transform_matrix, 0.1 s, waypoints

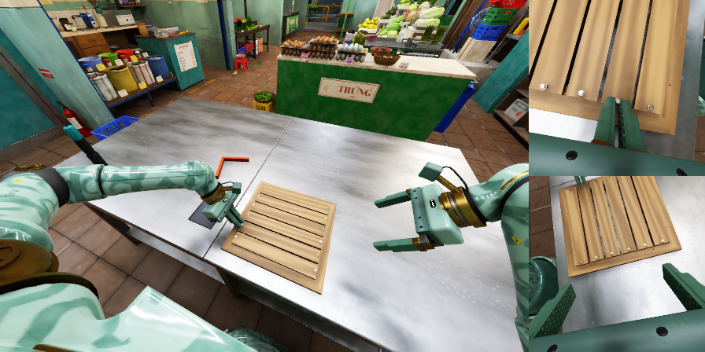R 461 -137 192, 1 59 -81, 100 -3 -1, 110. L 401 225 41, 0 -51 -86, -100 -1 0, 6. Base. Head 23 46. Camera 162 32 561, 64 27 -72, 39 -92 0
right matrix: 0.028 1.000 0.012 0.461 0.809 -0.029 0.587 -0.137 0.587 -0.007 -0.809 0.192; gripper: 0.110
left matrix: 0.004 -1.000 0.004 0.401 -0.860 -0.006 -0.511 0.225 0.511 -0.001 -0.860 0.041; gripper: 0.006
base: 0.000 0.000 0.000
head: 0.404 0.796

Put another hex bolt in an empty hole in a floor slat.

right matrix: 0.028 1.000 0.012 0.460 0.809 -0.029 0.587 -0.137 0.587 -0.006 -0.809 0.192
left matrix: 0.004 -1.000 0.001 0.401 -0.861 -0.005 -0.509 0.225 0.509 0.001 -0.861 0.042; gripper: 0.020
base: 0.000 0.000 0.001
head: 0.406 0.795
